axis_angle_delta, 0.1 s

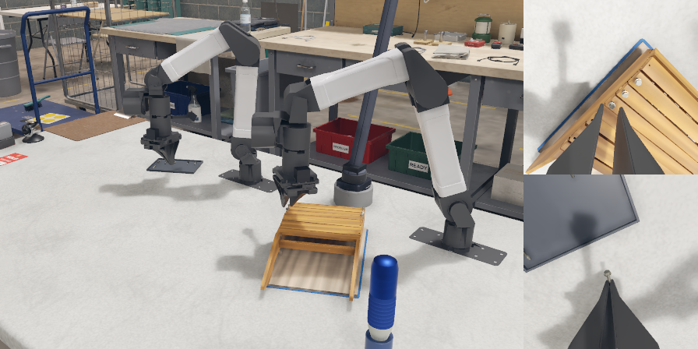R 181 -494 53, 7 3 -100, -26 97 1, 1. L 259 -19 89, 2 -2 -100, -83 56 -3, 16. Camera 1150 657 618, -71 -59 -38, -64 77 -2

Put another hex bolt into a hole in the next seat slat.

right position: 3.1 3.3 1.0; rotation: 0.39 -0.20 -0.90 9.1; gripper: 0.0
left position: 0.1 -0.1 0.3; rotation: -0.53 -0.65 -0.55 0.5
